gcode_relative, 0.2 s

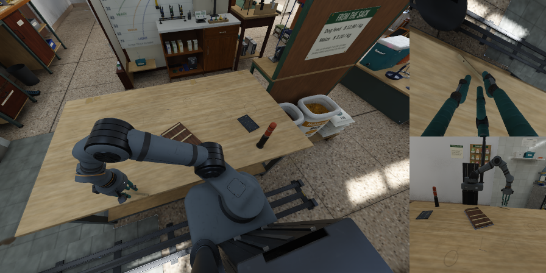R 275 471 52, 0 0 -100, -93 38 0, 34. Base. Camera 8 148 799, 54 -16 -83, -29 -96 0

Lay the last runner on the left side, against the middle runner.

G91 G1 X0.8 Y-3.9 Z-21.0 A0.0 B0.0 C0.0 S34.2
